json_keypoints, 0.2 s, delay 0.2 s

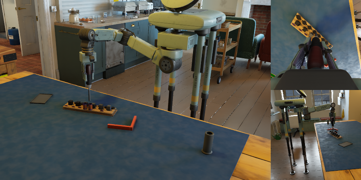R 587 -348 198, 0 0 -100, -86 51 0, 30. Base. Camera 1690 650 707, -79 -49 -37, -53 85 2
{"arm": {"points": [586.9, -347.5, 318.0, 608.8, -360.7, 198.1, 565.5, -335.1, 197.9]}, "base": [0.0, 0.0, 0.000]}

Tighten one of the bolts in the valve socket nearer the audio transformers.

{"arm": {"points": [589.0, -342.3, 310.2, 597.9, -347.7, 190.3, 580.7, -337.5, 190.2]}}
